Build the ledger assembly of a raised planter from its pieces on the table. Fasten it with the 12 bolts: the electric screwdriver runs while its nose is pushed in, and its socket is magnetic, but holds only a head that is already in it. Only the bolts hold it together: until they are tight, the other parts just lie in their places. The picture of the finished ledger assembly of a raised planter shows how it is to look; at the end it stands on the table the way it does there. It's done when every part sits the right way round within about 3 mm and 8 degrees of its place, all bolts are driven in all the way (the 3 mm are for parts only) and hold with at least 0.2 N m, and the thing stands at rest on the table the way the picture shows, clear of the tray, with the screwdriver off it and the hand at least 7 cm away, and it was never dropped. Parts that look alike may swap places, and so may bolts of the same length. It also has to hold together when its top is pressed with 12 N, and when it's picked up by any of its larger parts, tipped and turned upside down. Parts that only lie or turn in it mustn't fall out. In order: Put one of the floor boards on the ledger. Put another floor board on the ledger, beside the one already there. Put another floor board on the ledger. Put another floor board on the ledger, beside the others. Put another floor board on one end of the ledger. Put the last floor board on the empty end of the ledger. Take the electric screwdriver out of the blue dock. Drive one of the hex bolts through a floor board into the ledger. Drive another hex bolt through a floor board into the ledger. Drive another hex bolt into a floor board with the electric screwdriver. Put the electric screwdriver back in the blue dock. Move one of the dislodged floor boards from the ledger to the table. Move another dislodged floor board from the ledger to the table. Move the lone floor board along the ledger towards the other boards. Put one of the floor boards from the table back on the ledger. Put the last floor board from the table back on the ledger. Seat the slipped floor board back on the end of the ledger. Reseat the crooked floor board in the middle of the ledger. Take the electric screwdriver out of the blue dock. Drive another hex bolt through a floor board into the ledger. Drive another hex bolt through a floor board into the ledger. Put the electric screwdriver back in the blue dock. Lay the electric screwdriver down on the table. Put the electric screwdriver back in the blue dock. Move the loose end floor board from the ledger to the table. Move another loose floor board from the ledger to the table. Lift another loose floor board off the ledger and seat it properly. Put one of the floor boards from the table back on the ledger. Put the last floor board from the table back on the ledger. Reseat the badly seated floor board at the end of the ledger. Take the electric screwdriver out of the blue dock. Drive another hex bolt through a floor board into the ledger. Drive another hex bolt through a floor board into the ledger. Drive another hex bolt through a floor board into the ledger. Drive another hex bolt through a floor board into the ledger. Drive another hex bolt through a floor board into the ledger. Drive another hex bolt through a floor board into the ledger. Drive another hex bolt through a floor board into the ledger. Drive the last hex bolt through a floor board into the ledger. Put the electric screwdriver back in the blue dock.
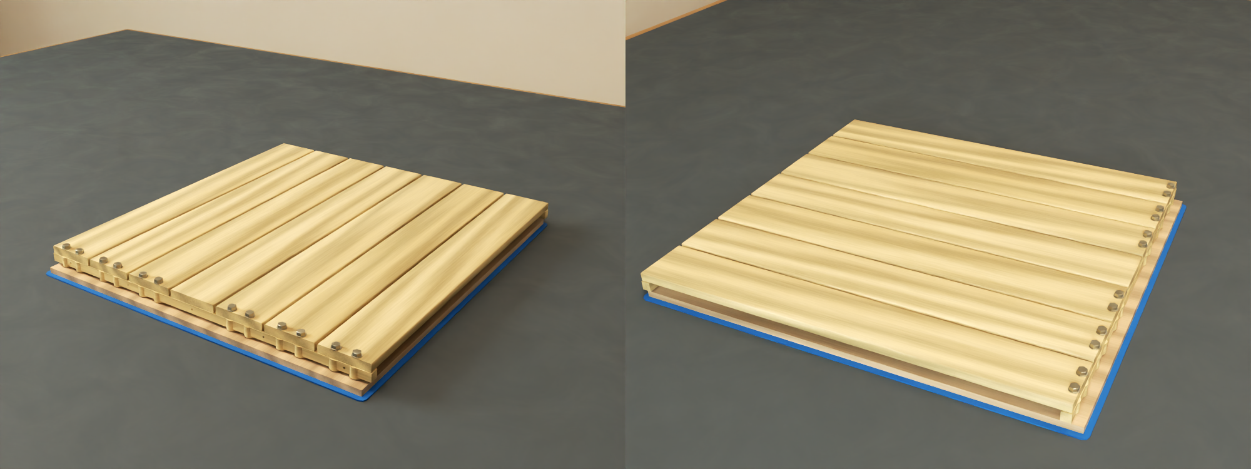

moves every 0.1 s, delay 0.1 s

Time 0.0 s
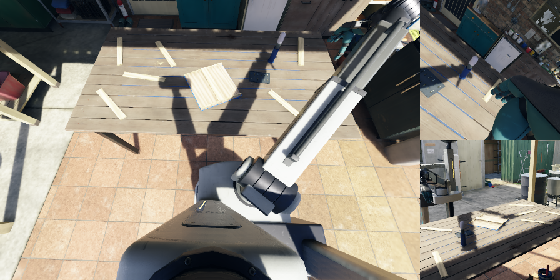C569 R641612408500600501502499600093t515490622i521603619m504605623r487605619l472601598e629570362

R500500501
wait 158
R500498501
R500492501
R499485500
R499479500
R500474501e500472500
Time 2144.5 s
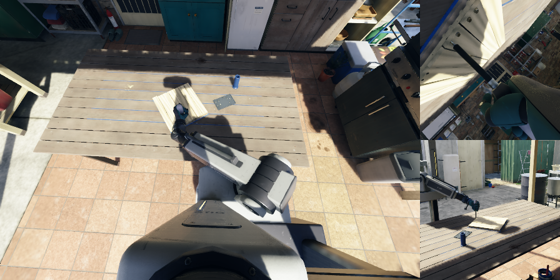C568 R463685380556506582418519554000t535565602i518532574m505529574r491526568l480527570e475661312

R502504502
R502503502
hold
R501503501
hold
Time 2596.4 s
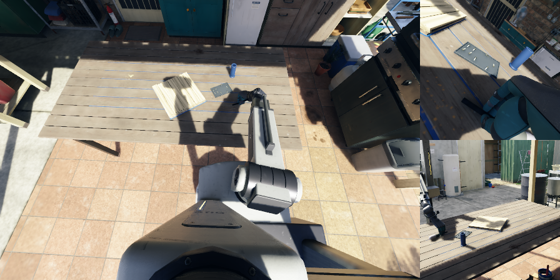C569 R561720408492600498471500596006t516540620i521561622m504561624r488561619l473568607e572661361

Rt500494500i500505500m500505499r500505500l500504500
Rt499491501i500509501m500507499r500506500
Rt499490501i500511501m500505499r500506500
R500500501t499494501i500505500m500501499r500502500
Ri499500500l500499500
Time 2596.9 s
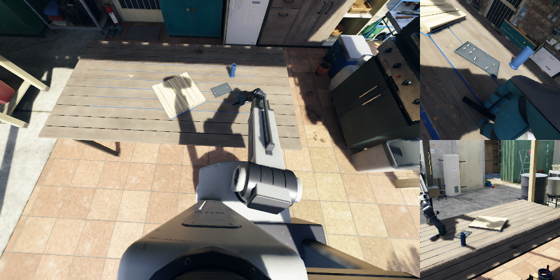C569 R561720407492600498472500596024t515530621i521571623m504567623r488568619l473571607e572661361

Ri500497500r500499500l500498500
Ri500497500l500497500
hold
Ri500498500
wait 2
Ri500499500
hold
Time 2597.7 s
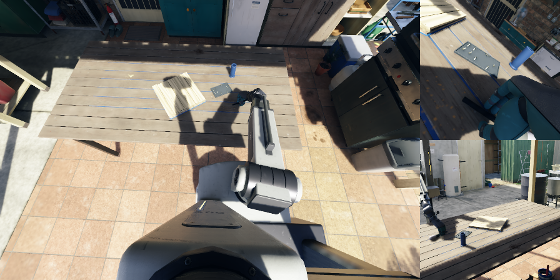C569 R561720407492600498472500596022t515529622i521566623m504566623r488567619l473569607e572661361

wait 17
R500501500500500499500
R500502501501501497500
R500502501
R500502501
hold
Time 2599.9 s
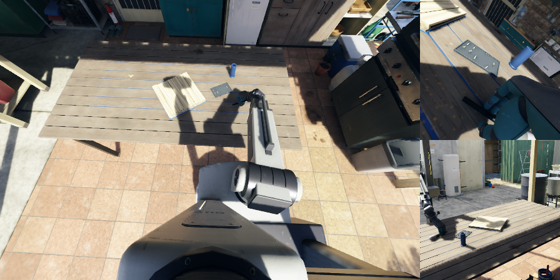C569 R561721408495600499473500596022t515529622i521566623m504566622r488567619l473569607e571661360

hold
R500500501t500504499i500499500
Rt501510497i500496499m500499499
Rt501515495i500493498m501497499
hold
Rt501507498r500495500l500495500
Rt501503499i499496499m500498500
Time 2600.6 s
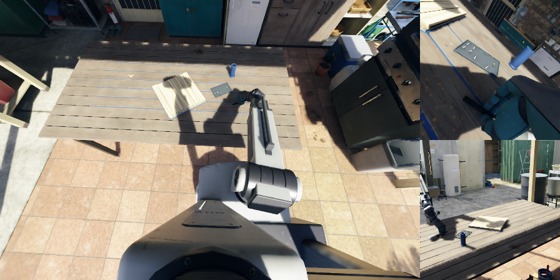C569 R561721408495600499472500596007t516540618i521562622m505563621r488567619l473568607e570661360

Rt500494502i500500501m499501501r500495500l500495500
Rt499494502i500502501m499502501l500502500
Rr500498500
Rt499493503i500504501m500502501r500505500
Rt500494502r500506500l500502500
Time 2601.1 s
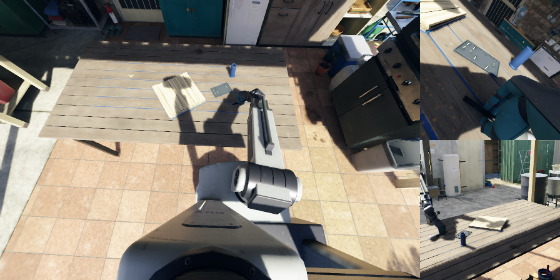C569 R561721408495600499472500596015t515534620i521563623m504565622r488561619l473567607e570661360

hold
Rt500498500m500502501r500502500
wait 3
Rm500502500
hold
Rm501503500
hold
hold
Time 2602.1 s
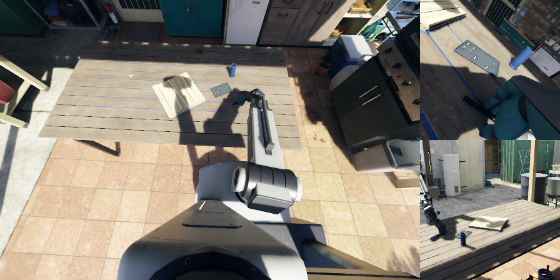C569 R561720408495600499472500596023t515529622i521566623m504567623r488567619l473568607e570661360

hold
Rm500500501
Rm499500501
hold
hold
hold
hold
Rm500499500
hold
hold
hold
hold
hold
Rm500499499
hold
hold
hold
hold
hold
Rm500501501
hold
hold
hold
hold
Rm500501500
hold
hold
hold
hold
hold
hold
R500502500m500502501
R500503500
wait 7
Rm500502501
Ri500496499m500501501r500499500l499498500
Rt500504500i500493499m500496500r500496500l499495500
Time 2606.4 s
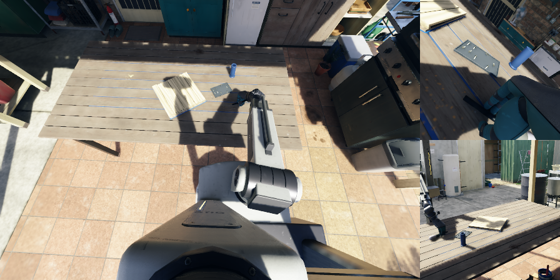C569 R561721408495600499473499596021t515529622i521565623m504566623r488567619l473568607e570661360

Rr500495500l500494500
Rt500505500m500495500r500495500
Rt500504500i500497500m500495500r500495500l500502500
Rt500504500i500495499m500495500r500495500
Rt500504500i500499500m500494500r500495500
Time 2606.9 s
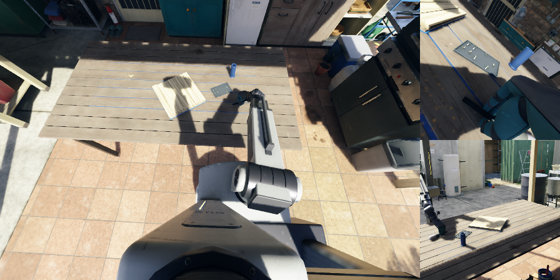C569 R561720408495600500472499596010t515535622i521558622m504563623r488558619l472566607e570661360

Rt500499500i500501500m500494499r500495500
Rm500493499r500495500l500501500
Rm500494499r500499500
Rm500495500r500501500
Rm500495500
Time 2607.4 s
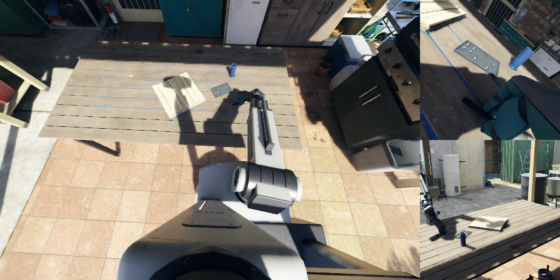C569 R561721408495600499472499596009t515534622i521560622m504556623r487556620l472567607e570661360

Rt500502500i500499500m501500500r500499499
Rt501508498i500496499m501499499r500498499
Rt501514495i500493498m501497498
Rt501515494i499493498m500496498
Rm500495498r501498499
Rt501514494i499493498r501497499l500499500
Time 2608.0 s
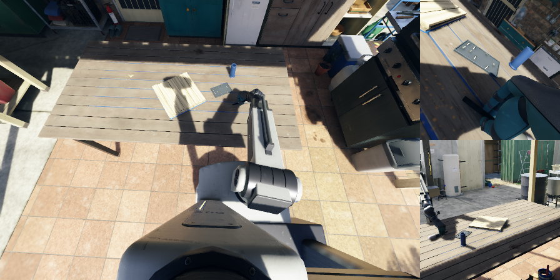C569 R561721408495600499472499596005t515537621i520558622m504556622r488556619l472567607e570661360

Rt503525488i500486495m500491496r501496498
Rt506537477i499478491m501487494r501494498l500498500
Ri499478491
Rt506538476i498478490m501487494
Rt506527482i498479491m500491497r500498499l500499500
hold
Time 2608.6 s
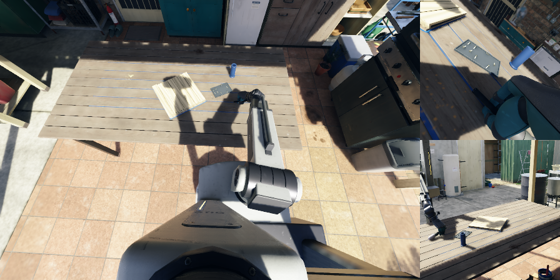C569 R561721408495600499472500596000t515549617i521554621m504549620r489550617l473565607e570662360

Rt506528481i499478490m501492496
R501500500t507530480i499478490m501491496l500499500
hold
hold
R500501501t505531478i498477489m498491495l500499500
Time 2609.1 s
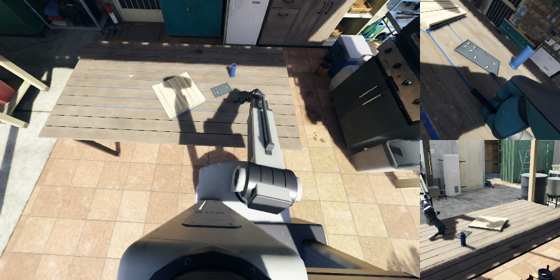C569 R561721408495600499473500596000t517548618i522554621m507548621r489550617l473564607e570661360

Rm498491495
hold
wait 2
Rt506530479
Rm501491495
hold
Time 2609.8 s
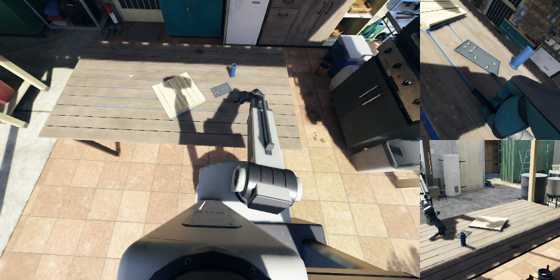C569 R561721408495600499473500596000t515549618i521555621m504547621r489550617l473563607e570661360

hold
Ri498475488
hold
hold
hold
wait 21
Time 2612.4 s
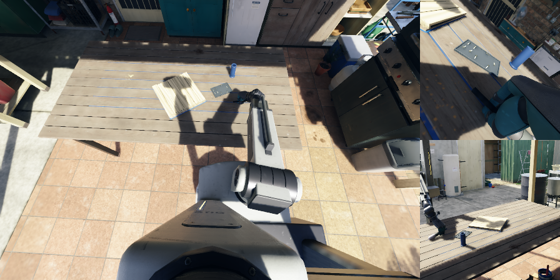C569 R561721408495600499473500596000t515550618i522555621m503546620r488550617l473563607e570661360

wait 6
R501499501
hold
Rt507529479
Rm502491496
hold
Rt507530479
Rt504519489i498485494m501495497
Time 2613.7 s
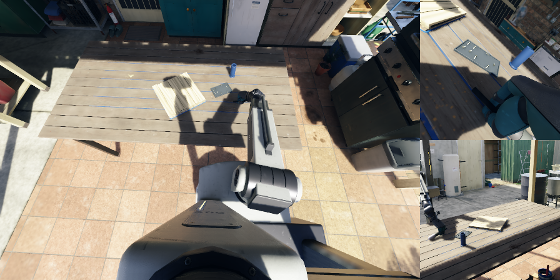C569 R561721408495600499473500596000t515550618i522555621m504546621r489550617l473563607e571661360

Rt500504498i500497499m500499499
Rt499500500i501500500m499501500l500501500
Rt499500500i501499500r500501500
Rt499499500m500501500r500502500l500502500
Rt499499499i499499500m500502500r500502500l500502500
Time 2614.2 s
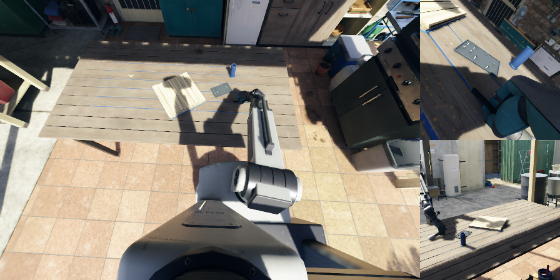C569 R561721408495600499472500596000t516549618i522558622m504547621r488551617l473565607e571661360

Rt499496499i499501500m499505500r500504500l500504500
Rt499498499m499505499r500503500l500502500
R500500500t499498500i500501500m499506500r500501500
Rm500502500r500498500l500498500
hold
Rm500499500l500497500
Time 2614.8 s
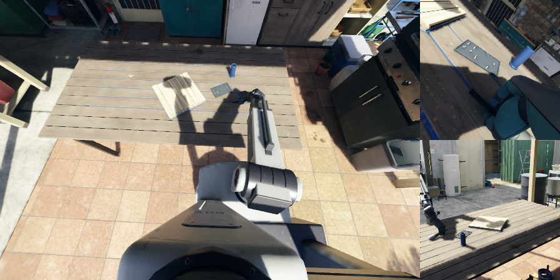C569 R561721408495600499472500596000t515545618i522560622m503552621r488553617l473564607e570661360

Rm500499500l500497500
Rl500497500
Rt499502500
Rl500498500
Rt499502499l500498500
Rt499497500i500501500m500504500r500503501l500501500
Rt500494502m500506501r500506501l500502500
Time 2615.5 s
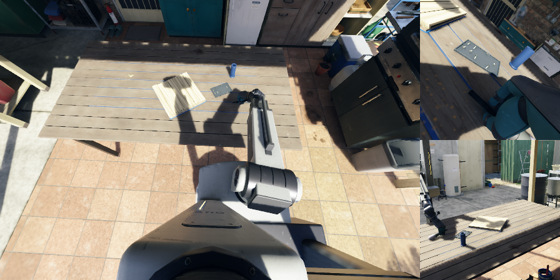C569 R561721408495600499472500596000t514545619i522560622m503552621r488553617l473563608e570661360

Rt500491503i499501500m500506501r499507502l500503500
Rt501492503m501504502
Rm501503502l500501500
Ri500499500m501503501l500499500
Rm501503501l500498500
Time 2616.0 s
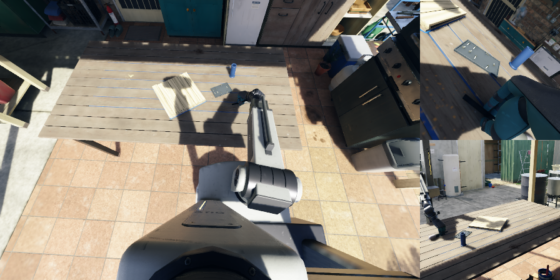C569 R561721408495600499472500596009t515535622i521561622m504558623r487560619l473566608e570661360

Rl500497500
Rl500497500
Rt500497501i500501500m500505501r500502500l499500500
hold
Rm500506501l500501500
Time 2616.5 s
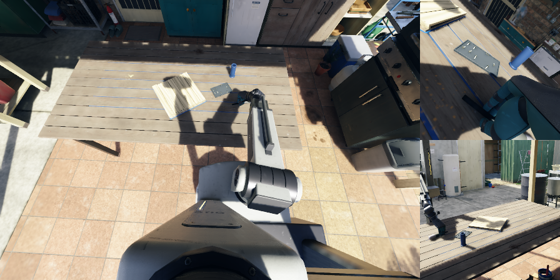C569 R561721408495600499473500596012t515534622i521561623m505561623r487562619l472564608e570661360

Rt500497500
Rm499503501
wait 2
Rt500501500
Rm500501501
Rt500499500i500503500m500504501r500502500l500503500
Rr500503500
hold
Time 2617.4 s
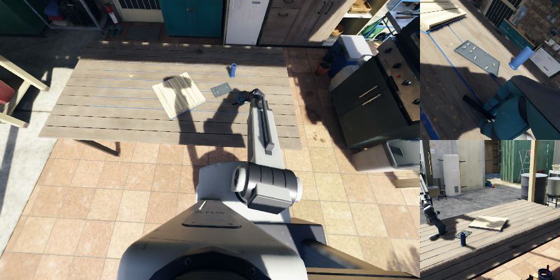C569 R561721408495600499472500596017t515531622i521564623m504563623r487564619l473566608e570661360

Rm500504501r500501500
hold
Rm500504501
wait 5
Rt500499500i500501500m500504501r500501500
Rt500496500i500504500m500508501r500504500l500504500
Ri500504500
Ri500503500m499508501
hold
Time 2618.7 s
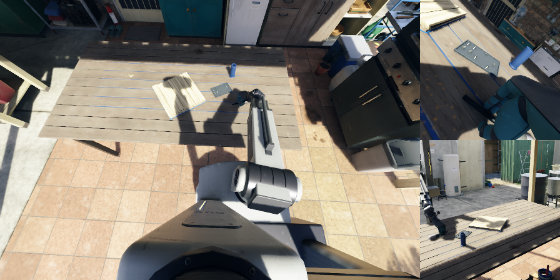C569 R561721408495600499473500596026t515528622i521568623m504569623r487568619l473570608e570661360

hold
hold
Rm500503501
Rm501502501
hold
Rm501501501
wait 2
R500502501m500501501
Rt500496500i500503500m500504500r500504500l500503500
Ri500504500m500505500
Rm500506500l500503500
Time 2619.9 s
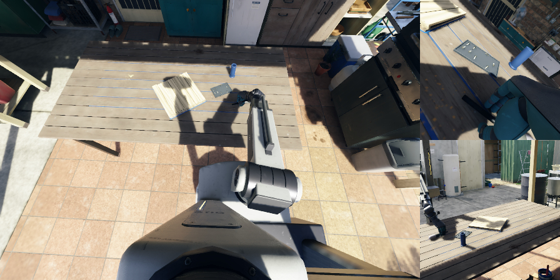C569 R561721408495600499473500596031t514525622i521571623m504571623r487572620l473573608e570661360

hold
Rt501498500
Rt501498500
Rt501498500m500503501
hold
R500499501
R501496501t500501500
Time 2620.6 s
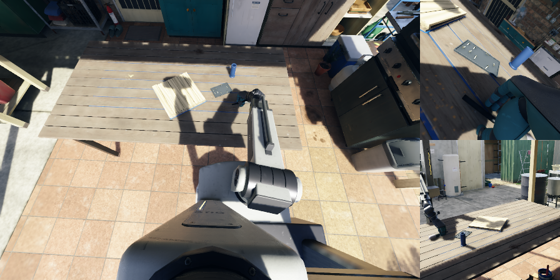C569 R561720408495600499473500596036t515522622i521572623m504574623r487572620l473574608e570661360

R501494502m500499500
R500492502m500497500
R503490502
R507489502
R511489503
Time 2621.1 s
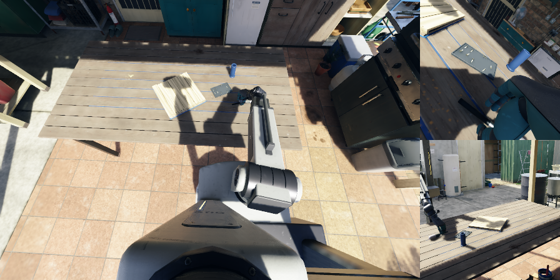C569 R563716408495600499473500596034t516523622i521572623m504573623r487572620l473574608e572657361

R512488503
R509491502
R504496501
hold
hold
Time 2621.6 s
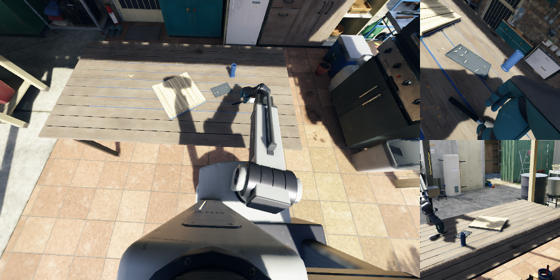C569 R566712409495600499472500596034t515523622i521572623m504572623r487572620l473574608e574654361

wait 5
Rt500499500i500501500m500499499
Rt499493502i499508500m500493497r500497499
Rt499481502i497519499m500481489r501485494l502490500
Rt499473501i495527497m501471476r502467477l506471491
Rt500475499i495523495m502473470r503466469l508462474
Rt500483498m502484479r503476470l506471467
Rt501492498m501493487r501491483l504486473
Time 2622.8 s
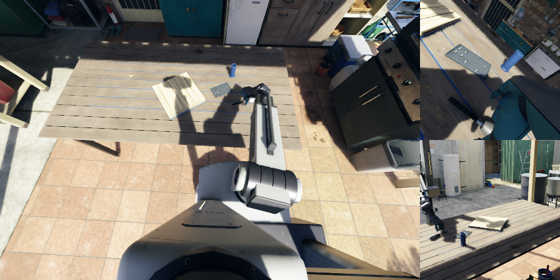C569 R566712409495600499472500596062t514493623i516602619m506539593r490535590l480536587e574654361

Rm500497494r501497493l502497488
Rm500499496r500499497l502499497
Rt500502500i500498501r501499494l501500496
Rt500506500i500494502r500499495
Rt500509500i500491502
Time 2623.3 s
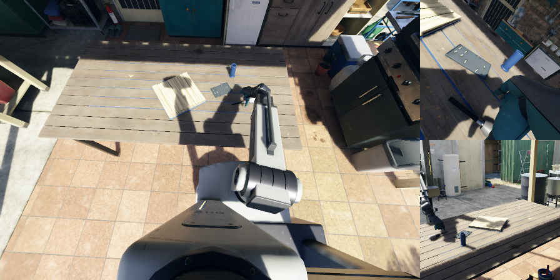C569 R566712409495600499472500596061t515493622i515601619m506537587r491532579l482533571e574654361

Rt500511500i500490502
Rt500511500i500491502
Rt500511500i500496501
Rt500510500i500496501
Rt500508500i500494501
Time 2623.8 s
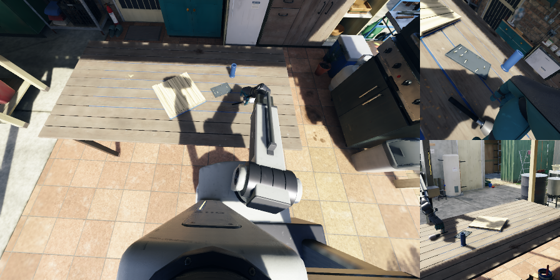C569 R566712409495600499472500596041t515508622i515590622m506537587r491532579l482533570e574654361

Rt500506500i500491501
Rt500505500i500489501
Rt500504500i500489500
Rt500504500i500490500
Rt500505500
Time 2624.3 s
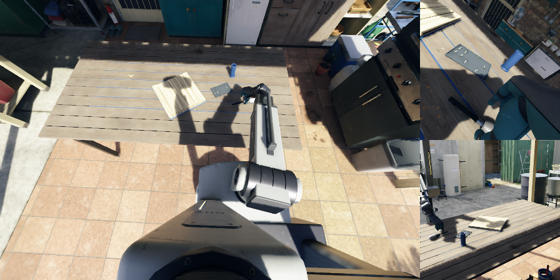C569 R566712409495600499472500596024t515517622i515576623m506537587r491532579l482533570e574654361

Rt500506500i500496500
Rt500502500
Rt500501499i500493499m500499499r500499498l501499500
Rt500507498i501488498m500498496r500499496l501499497
Rt501513497i502484497l501499496
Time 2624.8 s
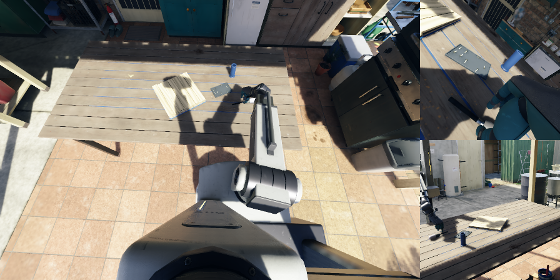C569 R566712409495600499472500596013t515523621i516565622m506536586r491531577l482532569e574654361

Rm500498496r500499496l502499496
Rm500498496r500499496l502500496
Rt499493502i498515502m500502504r500501503l500501502
Rr500501503l499502504
Ri498513502
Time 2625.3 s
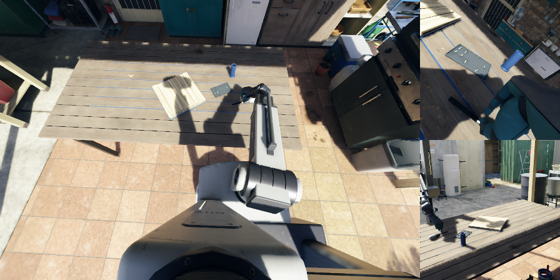C569 R566712409495600499472500596008t515528621i516566622m506536585r491531577l482532567e574654361

Rr500500501
Rl500500501
hold
Rl500500501
Rl500500501
hold
hold
Rl500500501
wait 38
R500502501500501499500t500501500
R500506500501503494500i500499500
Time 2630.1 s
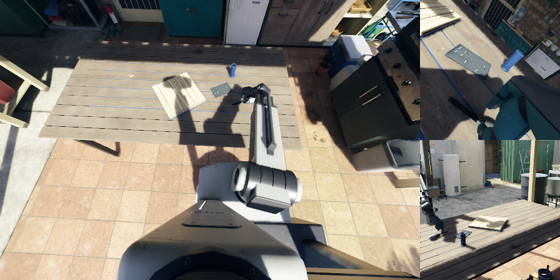C569 R566712409495600499473500596013t515525622i515570623m506536587r491531578l482532570e574654361

R499509500502506489500t501507499i501494499m500499498r500500498l501500499
R499511500503507486500t501512497i502488498m500498496r500499496l501499496
R499511501503506487500t501514496i502486497m500498496l502499496
R499508501502504492500m500498496r500499496l502499496
R499507501t500506499i500494499m500498496r500499496l502500496
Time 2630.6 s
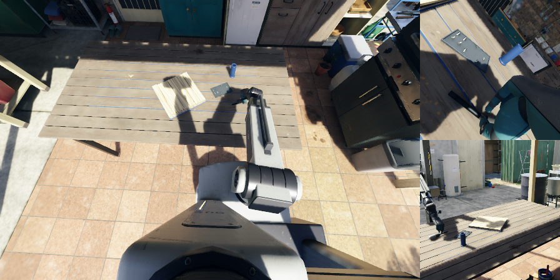C569 R566717409514599502483500598000t516537619i517557621m506535583r491530575l483532566e564658359

R499507501t499488504i498511503m500502504r500501503l499501504
R499506501t499487504i498513503r500501503l499502504
R500504500t499486503i498513502
R501503500t499495501i499505500r500501502l500501502
R501503501t500499500
